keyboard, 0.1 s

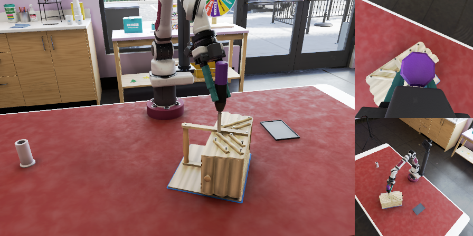R 111 300 735, 26 87 -43, -86 0 -52, 31. Camera 570, -1 45 90, 100 2 0

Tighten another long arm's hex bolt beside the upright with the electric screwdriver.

> x31
